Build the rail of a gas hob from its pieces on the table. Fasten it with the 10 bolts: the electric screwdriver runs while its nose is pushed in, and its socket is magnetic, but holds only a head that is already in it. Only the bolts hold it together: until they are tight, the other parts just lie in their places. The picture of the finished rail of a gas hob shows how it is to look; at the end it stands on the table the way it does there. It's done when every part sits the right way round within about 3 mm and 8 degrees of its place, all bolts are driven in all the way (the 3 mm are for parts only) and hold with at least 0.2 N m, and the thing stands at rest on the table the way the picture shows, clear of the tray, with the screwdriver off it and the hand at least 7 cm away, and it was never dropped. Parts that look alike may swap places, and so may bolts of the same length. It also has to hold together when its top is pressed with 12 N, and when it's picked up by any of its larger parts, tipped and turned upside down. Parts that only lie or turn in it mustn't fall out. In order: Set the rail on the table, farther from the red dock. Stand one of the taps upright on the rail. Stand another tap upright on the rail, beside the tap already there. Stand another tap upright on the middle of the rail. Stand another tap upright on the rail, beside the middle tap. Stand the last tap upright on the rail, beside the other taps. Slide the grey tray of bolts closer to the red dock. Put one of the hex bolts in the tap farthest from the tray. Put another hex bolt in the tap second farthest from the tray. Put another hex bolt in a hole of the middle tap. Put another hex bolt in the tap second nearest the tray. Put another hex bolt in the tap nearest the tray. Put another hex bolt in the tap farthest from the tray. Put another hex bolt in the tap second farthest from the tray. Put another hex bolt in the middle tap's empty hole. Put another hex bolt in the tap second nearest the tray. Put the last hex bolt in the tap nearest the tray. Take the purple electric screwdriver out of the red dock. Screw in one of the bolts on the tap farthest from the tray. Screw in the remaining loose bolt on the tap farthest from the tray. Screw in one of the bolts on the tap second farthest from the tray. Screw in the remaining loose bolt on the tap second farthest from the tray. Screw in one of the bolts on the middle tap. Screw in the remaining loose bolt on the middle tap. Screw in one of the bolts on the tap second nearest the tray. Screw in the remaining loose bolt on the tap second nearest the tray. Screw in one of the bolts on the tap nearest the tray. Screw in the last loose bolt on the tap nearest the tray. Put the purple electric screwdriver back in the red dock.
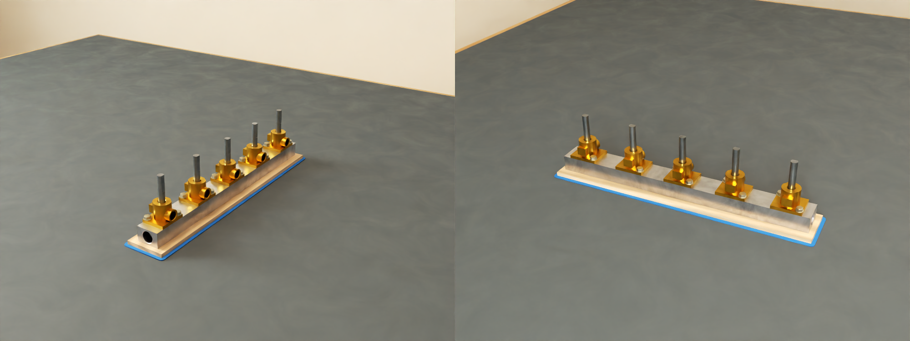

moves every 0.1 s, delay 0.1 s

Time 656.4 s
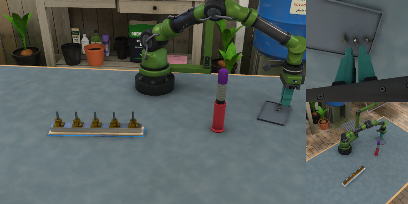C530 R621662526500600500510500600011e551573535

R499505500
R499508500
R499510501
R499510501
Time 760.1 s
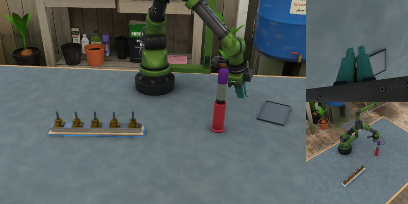C530 R578653526530592526550462578008e506549535

R463496493516532500500
R462496492516531499500
R461497492516530499500
R460498493516530498500
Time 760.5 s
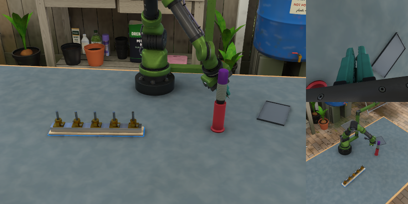C530 R562651523544585528578448535008e493546539

R461498494516530497500
R462497493516530497500
R463496492516530496500
R463496491516529495500
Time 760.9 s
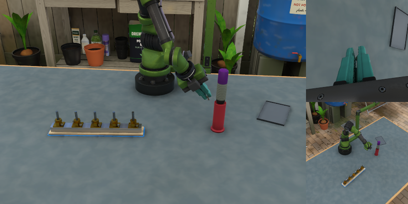C530 R545650520560576524580442485008e483544546

R463498490516528494500
R464500490515528494500
R463500490515528493500
R462499489515528491500
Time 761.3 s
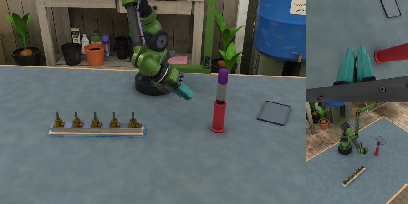C530 R529649516574566511558445440008e475545550

R463499488514528490500
R464499487513527490500e484506502
R463498486513526489500e489506498
R463498487513526488500
